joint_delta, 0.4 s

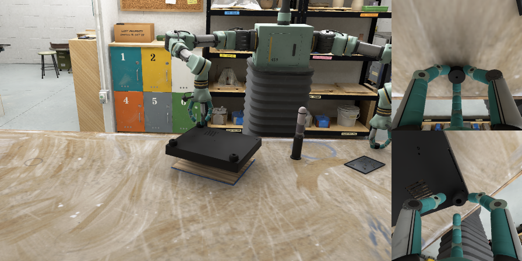R joints 96 70 -111 106 -117 88 1, 433 -408 137, 1 3 -100, -99 -17 -1, 50, tips 0 -33 147, 29 17 147, -28 17 147. L joints 73 71 -105 107 -127 73 -39, 386 413 18, 0 0 -100, 49 -87 0, 29, tips 0 22 146, 19 -11 146, -19 -11 146. Torso joints 377. Base. Camera 1805 -383 641, -93 -3 -38, -4 100 1

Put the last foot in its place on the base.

R452518592509720418469501t500500500i500500500m501500500 L501499499501496502502485t500485493i481511490m517511491 B500500500
